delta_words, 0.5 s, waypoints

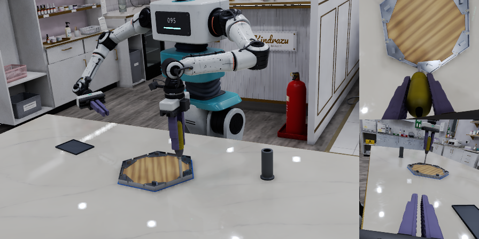R -385 628 1921, 57 23 -79, -81 0 -58, 8. L -46 579 1385, 0 100 0, 45 0 89, 34. Base. Camera 721, -2 34 94, 100 7 0

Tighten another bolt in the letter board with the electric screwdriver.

R right 0 tipaway 0 open 1 L left 1 up 1 near 1 ccw 28 close 10 B500500500
